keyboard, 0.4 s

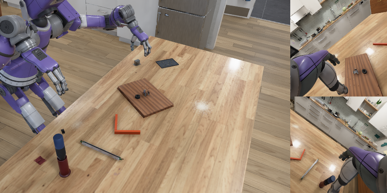R -292 541 732, 1 100 0, 91 -1 -41, 96, tips 15 -12 123, 21 106 124, 4 106 125, -13 107 122. L 19 684 1293, 0 100 0, -86 0 51, 79, tips 15 -2 124, 23 -94 126, 6 -97 125, -10 -40 66. Base. Camera 1717, 5 62 79, 100 -8 0

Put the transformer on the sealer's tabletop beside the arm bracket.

L> a1 f25 w42 q22 x26 thumb 0 -9 0 index 0 9 0 middle 0 12 0
